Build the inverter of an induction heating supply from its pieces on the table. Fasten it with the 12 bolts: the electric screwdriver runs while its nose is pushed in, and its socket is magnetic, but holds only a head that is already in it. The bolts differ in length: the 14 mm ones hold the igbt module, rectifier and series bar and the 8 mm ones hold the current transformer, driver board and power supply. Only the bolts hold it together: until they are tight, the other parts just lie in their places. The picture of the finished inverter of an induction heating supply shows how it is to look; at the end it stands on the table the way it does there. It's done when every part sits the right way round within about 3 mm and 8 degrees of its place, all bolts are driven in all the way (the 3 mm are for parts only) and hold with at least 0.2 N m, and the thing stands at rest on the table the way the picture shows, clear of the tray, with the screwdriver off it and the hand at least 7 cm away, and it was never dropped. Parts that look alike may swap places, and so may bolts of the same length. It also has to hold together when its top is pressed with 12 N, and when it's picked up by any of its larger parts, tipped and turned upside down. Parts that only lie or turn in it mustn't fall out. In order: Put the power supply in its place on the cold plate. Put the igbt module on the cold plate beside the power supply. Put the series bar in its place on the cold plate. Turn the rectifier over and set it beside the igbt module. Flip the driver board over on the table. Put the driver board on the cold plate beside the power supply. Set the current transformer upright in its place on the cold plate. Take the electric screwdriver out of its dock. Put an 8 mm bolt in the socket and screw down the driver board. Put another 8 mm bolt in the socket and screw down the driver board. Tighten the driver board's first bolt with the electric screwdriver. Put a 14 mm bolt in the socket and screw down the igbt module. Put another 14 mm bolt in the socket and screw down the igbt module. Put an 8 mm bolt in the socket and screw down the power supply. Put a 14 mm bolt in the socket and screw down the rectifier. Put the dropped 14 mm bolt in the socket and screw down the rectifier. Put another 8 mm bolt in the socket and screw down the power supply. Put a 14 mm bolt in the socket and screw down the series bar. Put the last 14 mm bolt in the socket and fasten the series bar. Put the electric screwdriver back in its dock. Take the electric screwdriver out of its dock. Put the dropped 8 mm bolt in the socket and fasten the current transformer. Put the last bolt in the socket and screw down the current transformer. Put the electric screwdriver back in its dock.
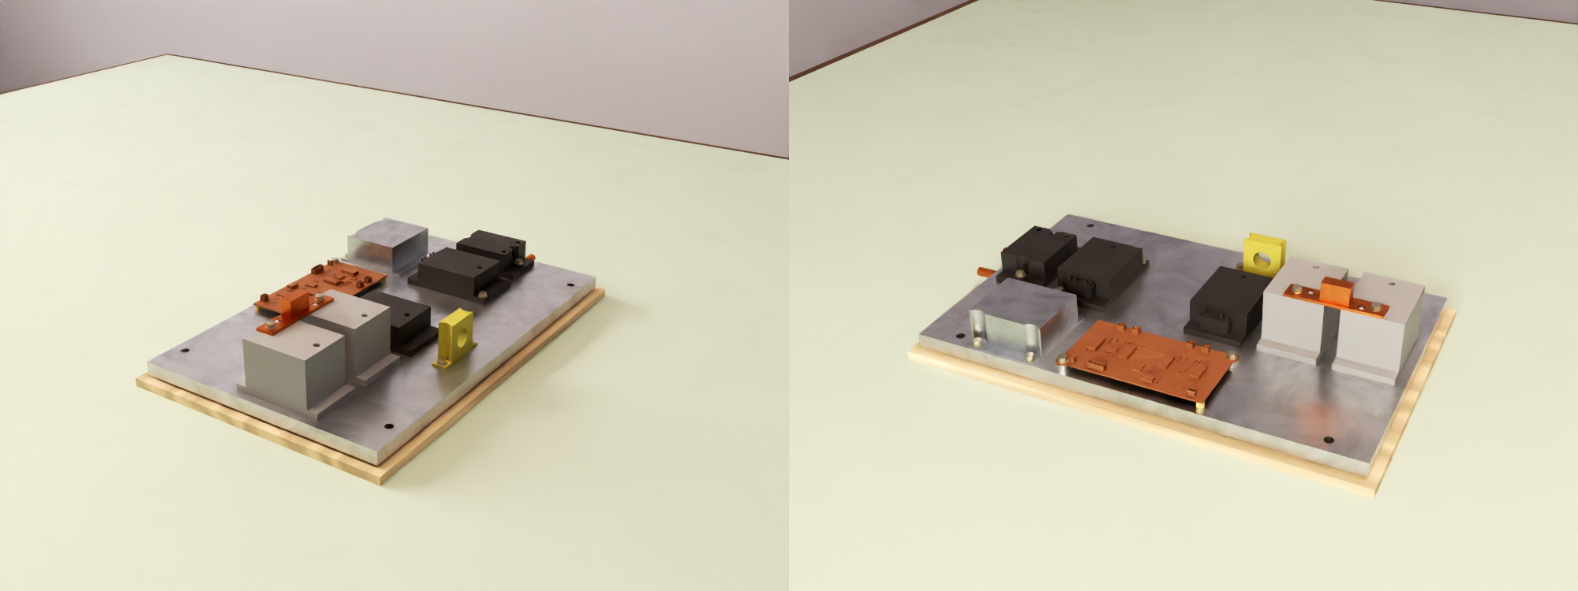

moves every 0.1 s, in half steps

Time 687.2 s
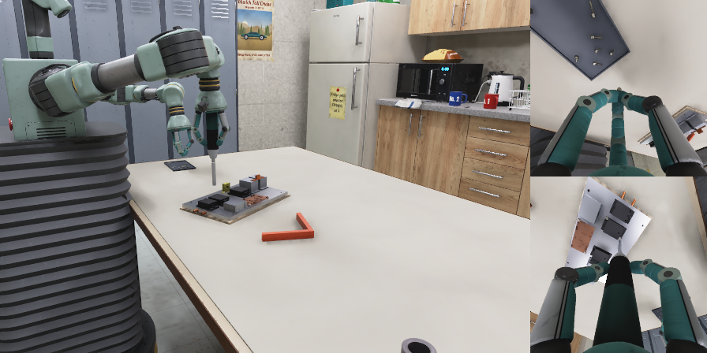C516 R462557541504600504420501560026t500478645i521513646m486509645e456497468 L420588638517597480594491533000t500504645i504498645m495496646e346533678

L524488458505596472500
L523488457506596470500
L523488457506596467500
L523488457507594466500
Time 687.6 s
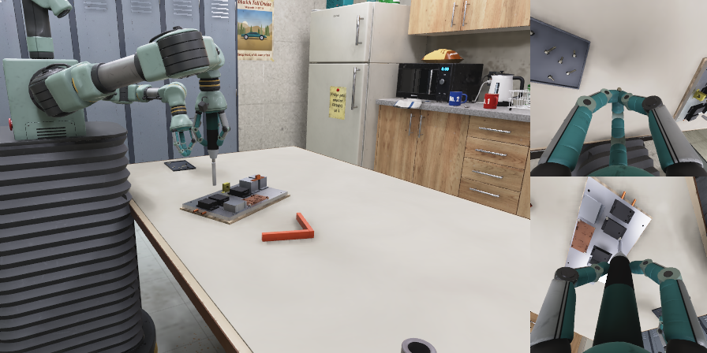C516 R462558541504600504420501560026t500478645i521513646m486509645e456497468 L424587632519595474597477488000t500504645i504498645m495496646e349532677

L524490456508594464500
L521490456508592464500
L523490457509592462500
L523488457510592461500
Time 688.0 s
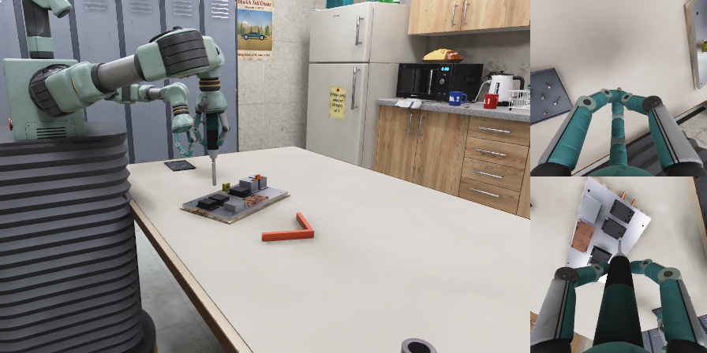C516 R462558541504600504420501560026t500478645i521513646m486509645e456497468 L428585624522592467567461437000t500504645i504498645m495496646e352531676

L523488457512592459500
L523486457513590458500
L523486457511590456500
L523488457512588455500
